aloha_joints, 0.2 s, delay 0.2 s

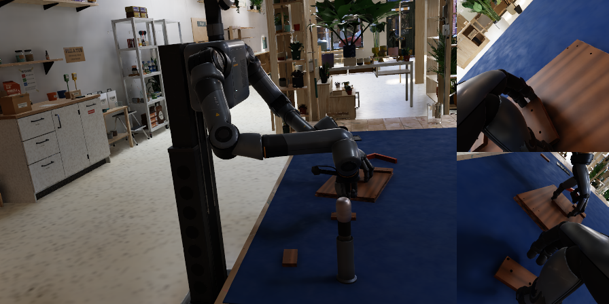R joints 14 38 -15 84 77 -82 -80, 502 -281 41, 0 0 -100, 1 100 0, 45, tips 17 16 124, 26 78 124, 6 78 125, -13 40 67. L joints 25 29 -63 92 2 -55 58, 538 21 32, 3 1 -100, -96 29 -3, 66, tips 17 -6 124, 27 -89 125, 6 -89 125, -14 -43 56. Torso joints 729. Base. Camera 549 -1536 576, -30 92 -25, 95 28 -11
[0.440, 0.499, -1.095, 1.611, 0.039, -0.954, 1.007, 0.69, 0.017, -0.006, 0.124, 0.027, -0.089, 0.125, 0.006, -0.089, 0.125, -0.014, -0.043, 0.056, 0.249, 0.666, -0.259, 1.474, 1.341, -1.437, -1.391, 0.47, 0.017, 0.016, 0.124, 0.026, 0.078, 0.124, 0.006, 0.078, 0.125, -0.013, 0.040, 0.067, 0.729, 0.000, 0.000, 0.000]

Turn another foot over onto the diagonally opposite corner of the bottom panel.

[0.439, 0.499, -1.095, 1.610, 0.037, -0.953, 1.008, 0.76, 0.016, -0.002, 0.124, 0.027, -0.092, 0.125, 0.006, -0.093, 0.125, -0.013, -0.043, 0.056, 0.250, 0.666, -0.259, 1.474, 1.341, -1.437, -1.391, 0.47, 0.017, 0.016, 0.124, 0.026, 0.077, 0.125, 0.006, 0.078, 0.125, -0.013, 0.040, 0.067, 0.729, 0.000, 0.000, 0.000]
